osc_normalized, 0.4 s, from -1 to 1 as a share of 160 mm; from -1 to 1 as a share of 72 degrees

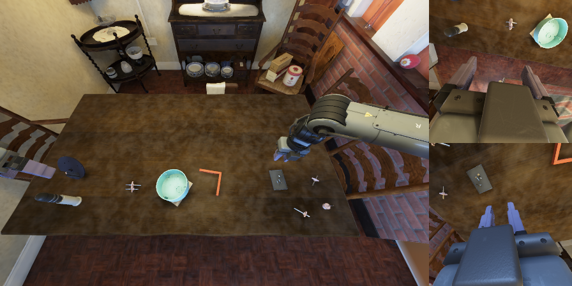R 453 -278 287, 0 0 -100, 14 99 0, 30. L 339 512 454, 0 0 -100, 0 -100 0, 94. Base. Head 0 62. Camera 224 0 842, 47 0 -88, 0 -100 0

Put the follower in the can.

[-0.240, -0.461, -0.254, 0.004, -0.003, -0.446, 0.36, 0.000, 0.000, 0.000, 0.000, 0.000, 0.000, -1.00, 0.000, 0.000, 0.000, 0.000, 0.000]
